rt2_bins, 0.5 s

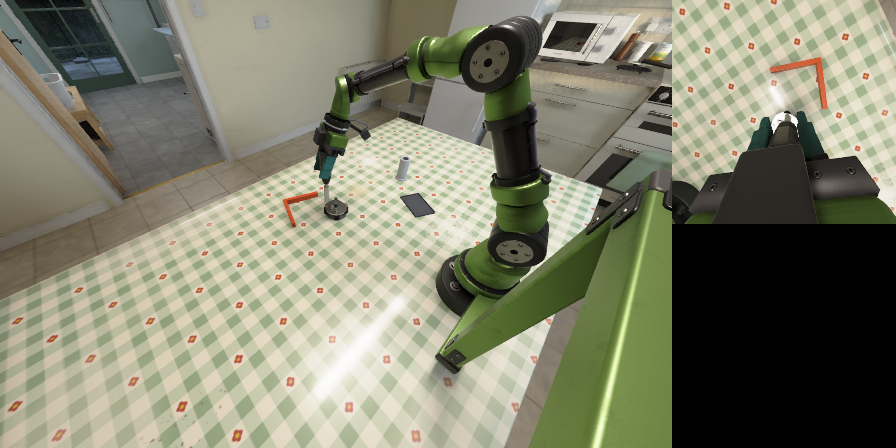R 480 84 177, 13 32 -94, 93 -37 0, 36. Camera 38 445 547, 50 -47 -73, -69 -73 0

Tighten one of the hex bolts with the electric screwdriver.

0 128 129 117 128 128 128 184
